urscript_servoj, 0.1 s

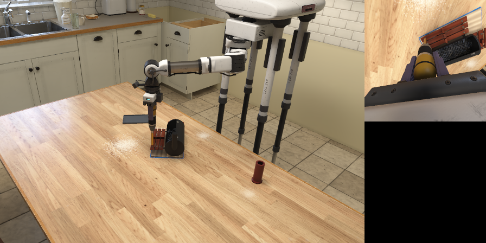R joints -42 103 97 81 77 85 17, 832 14 215, 1 0 -100, -82 -57 -1, 36. Torso joints 663. Base. Camera 1571 998 891, -60 -63 -50, -74 67 4
servoj([-0.7270, 1.7916, 1.6871, 1.4131, 1.3411, 1.4909, 0.2963])
rq_move(172)
set_torso([0.663])
set_base([0.000, 0.000, 0.0000])

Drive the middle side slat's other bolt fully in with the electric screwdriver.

servoj([-0.7608, 1.8020, 1.6760, 1.4305, 1.3331, 1.4986, 0.3115])
rq_move(255)
